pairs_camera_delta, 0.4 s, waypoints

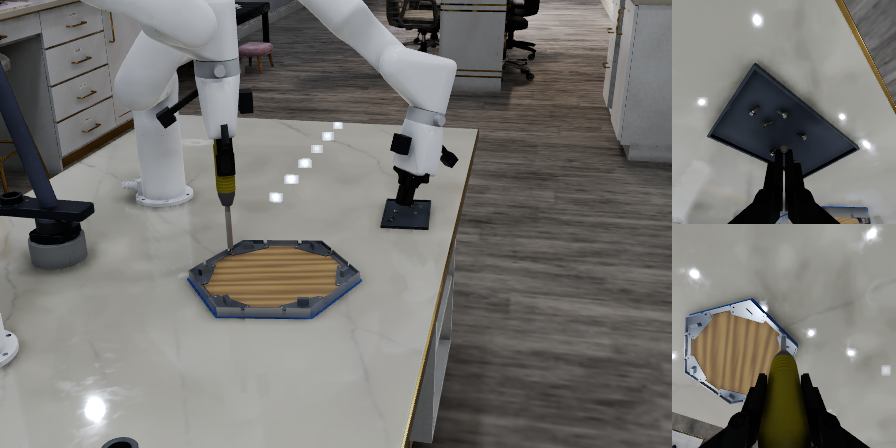R -197 -115 1366, 2 92 39, -23 -38 90, 34. L 144 -63 1599, -22 95 24, 53 32 -79, 2. Camera 620, -2 -92 -39

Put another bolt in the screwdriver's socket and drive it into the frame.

R: position x=+0 y=+1 z=+0 rotation rx=+0.1 ry=+0.0 rz=-0.1 grip=-34 | L: position x=-32 y=-41 z=-23 rotation rx=-11.8 ry=+19.4 rz=+3.2 grip=-2
